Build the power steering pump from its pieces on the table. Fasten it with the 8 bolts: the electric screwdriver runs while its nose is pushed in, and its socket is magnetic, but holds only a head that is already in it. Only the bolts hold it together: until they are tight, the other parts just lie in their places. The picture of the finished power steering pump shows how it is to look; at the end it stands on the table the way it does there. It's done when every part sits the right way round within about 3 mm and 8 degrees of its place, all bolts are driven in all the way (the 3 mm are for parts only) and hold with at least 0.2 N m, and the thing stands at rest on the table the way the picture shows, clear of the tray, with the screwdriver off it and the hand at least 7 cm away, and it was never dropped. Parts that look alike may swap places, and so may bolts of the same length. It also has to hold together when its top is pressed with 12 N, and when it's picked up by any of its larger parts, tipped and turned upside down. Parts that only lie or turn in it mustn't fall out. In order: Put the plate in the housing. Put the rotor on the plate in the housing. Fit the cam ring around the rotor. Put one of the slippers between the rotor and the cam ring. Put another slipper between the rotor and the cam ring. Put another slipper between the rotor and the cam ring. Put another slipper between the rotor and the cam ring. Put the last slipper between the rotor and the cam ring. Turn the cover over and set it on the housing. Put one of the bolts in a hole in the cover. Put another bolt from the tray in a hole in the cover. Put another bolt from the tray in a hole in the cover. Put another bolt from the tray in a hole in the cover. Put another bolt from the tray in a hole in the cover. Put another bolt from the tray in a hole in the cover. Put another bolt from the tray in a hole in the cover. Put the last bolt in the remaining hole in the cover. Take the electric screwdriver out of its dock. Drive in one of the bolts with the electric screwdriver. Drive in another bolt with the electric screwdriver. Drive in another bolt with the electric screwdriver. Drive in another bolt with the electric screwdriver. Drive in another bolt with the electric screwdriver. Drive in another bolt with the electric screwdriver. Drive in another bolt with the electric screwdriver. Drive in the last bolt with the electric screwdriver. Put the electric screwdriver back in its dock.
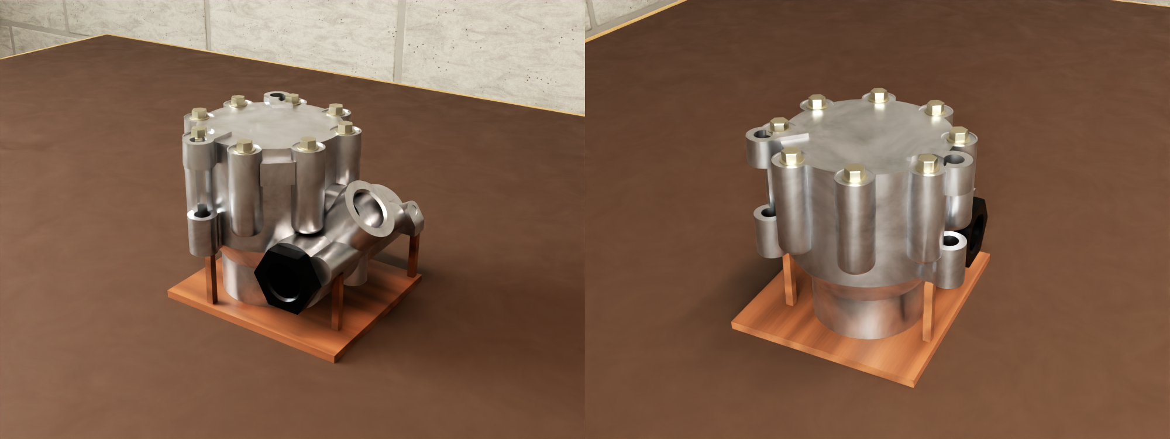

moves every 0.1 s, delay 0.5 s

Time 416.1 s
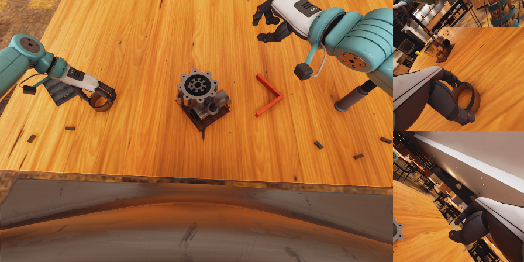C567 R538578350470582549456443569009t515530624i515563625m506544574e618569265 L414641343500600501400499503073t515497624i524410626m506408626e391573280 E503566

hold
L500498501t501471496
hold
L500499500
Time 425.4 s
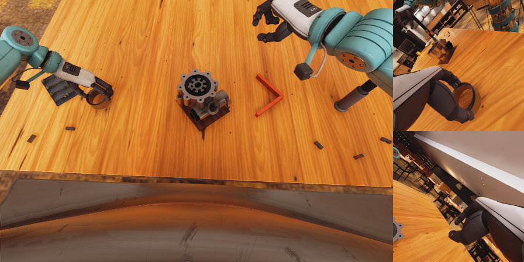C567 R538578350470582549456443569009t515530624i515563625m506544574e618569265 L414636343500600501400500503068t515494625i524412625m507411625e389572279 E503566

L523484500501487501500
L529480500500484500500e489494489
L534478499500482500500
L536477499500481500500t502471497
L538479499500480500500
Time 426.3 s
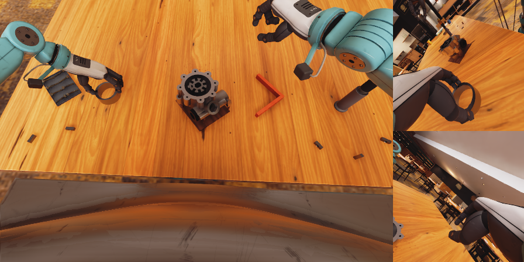C567 R538578350470582549456443569009t515530624i515563625m506544574e618569265 L427627343498600500403498477068t515494624i524412625m507411625e384570274 E503566

L541484501500480500500m499514498
L541485500500480500500
L541485499499480500500
L542486499499479500500
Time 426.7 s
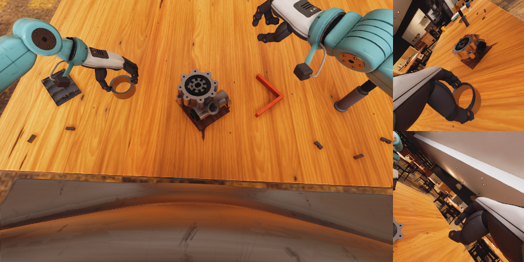C567 R538578350470582549456443569009t515530624i515563625m506544574e618569265 L444619343497600500413497451068t515494624i524412625m507411625e384569274 E503566

L542488500500479500500
L542490501500480500500
L542492500499481501500i498515500
L541494500499481501500
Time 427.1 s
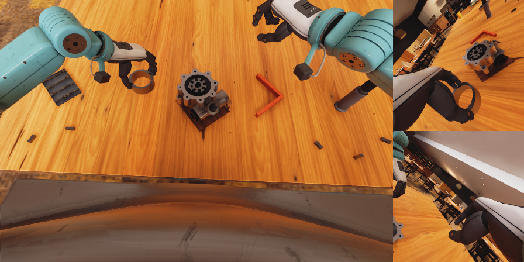C567 R538578350470582549456443569009t515530624i515563625m506544574e618569265 L461612343497600498431497428068t515494624i524412625m506411625e391573280 E503566

L540497500500481500500
L535502499500483500500
L529506499500487500500
L521507500500491500500
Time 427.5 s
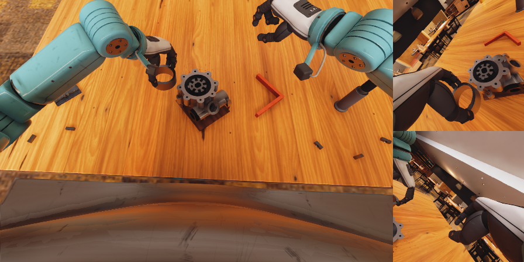C567 R538578350470582549456443569009t515530624i515563625m506544574e618569265 L478607343498600497455496411068t515494624i524412625m506411625e407579289 E503566

L514507500500494500500
L508507500500496500500
L503505500
L500503500e499498501
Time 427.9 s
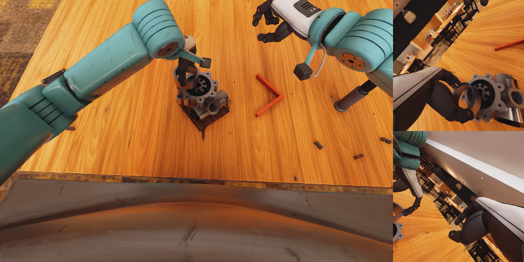C567 R538578350470582549456443569009t515530624i515563625m506544574e618569265 L495607343498600495481495402068t515494624i523411626m506411625e426582295 E503566

hold
hold
hold
Lt501471497m501515498
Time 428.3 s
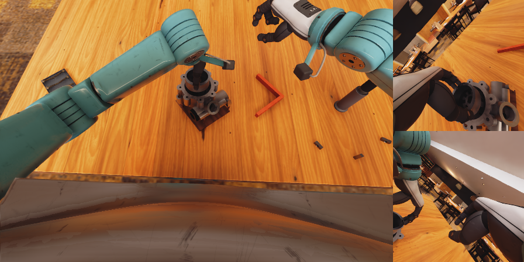C567 R538578350470582549456443569009t515530624i515563625m506544574e618569265 L501610343499600494491494401068t515494624i523411626m506411625e435583295 E503566

hold
hold
hold
Lm500514498
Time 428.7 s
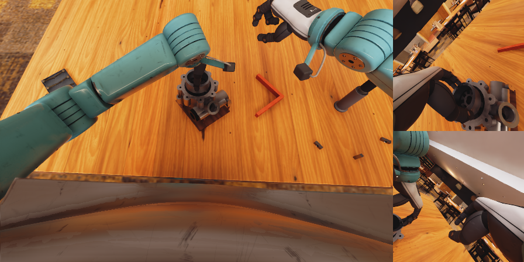C567 R538578350470582549456443569009t515530624i515563625m506544574e618569265 L501611343499600494492494401068t515494624i523411626m506411625e434583295 E503566

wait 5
Lt500471496
hold
Li499515499
hold
hold
hold
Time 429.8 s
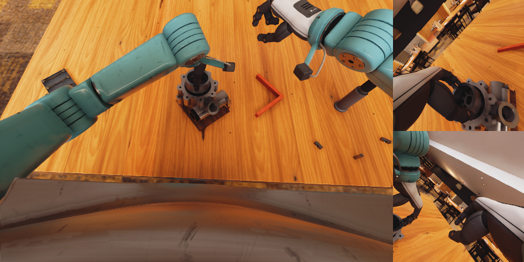C567 R538578350470582549456443569009t515530624i515563625m506544574e618569265 L501611343499600494491494401068t515494625i523412626m506411625e434583295 E503566

Lt502471497
hold
hold
hold
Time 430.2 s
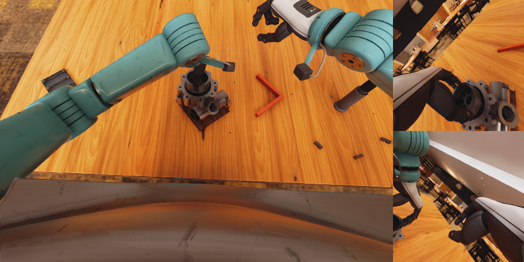C567 R538578350470582549456443569009t515530624i515563625m506544574e618569265 L501611343499600494491494401068t514494624i524412625m506411625e434583295 E503566

hold
hold
hold
Lt503471497
hold
hold
Lt502471496
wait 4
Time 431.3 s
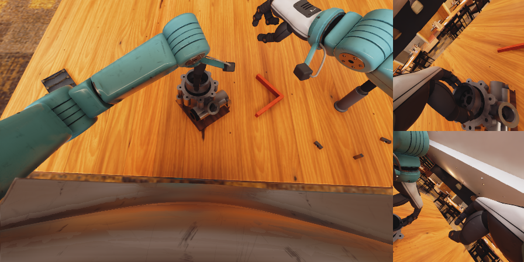C567 R538578350470582549456443569009t515530624i515563625m506544574e618569265 L501611343499600494491494401068t515494625i524412625m506412625e434583295 E503566

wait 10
L500499500500500501500
L500501500
L500502500
L500503500500501500500
L500503500
L500502500
hold
L500500499
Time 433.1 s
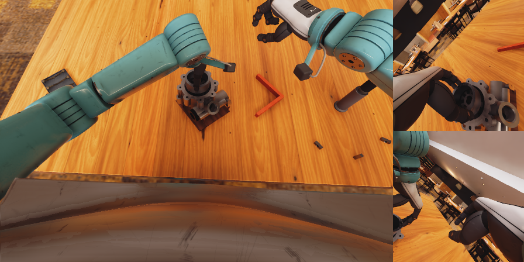C567 R538578350470582549456443569009t515530624i515563625m506544574e618569265 L501612343498600494491494401068t515494624i524412625m506411625e434583296 E503566

hold
L499501498501500500500
L499501498503500500500
L500501498504500500500
